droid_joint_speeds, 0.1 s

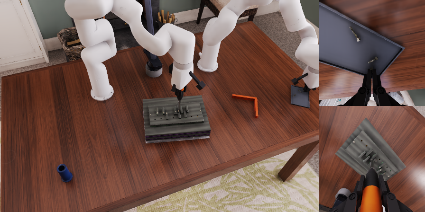R joints 20 -2 22 115 1 67 9, 404 -18 1015, 0 1 -100, 53 -85 0, 30. L joints -51 31 5 111 -15 31 -136, 449 749 791, 3 16 -99, -98 21 1, 3. Camera 1114 -387 1861, -60 23 -77, 35 94 1

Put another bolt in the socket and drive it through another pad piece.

[0.00, 0.00, 0.00, 0.00, 0.00, 0.00, 0.00, 1.00, 0.00, 0.00, 0.00, 0.00, 0.00, 0.00, 0.00, 1.00]
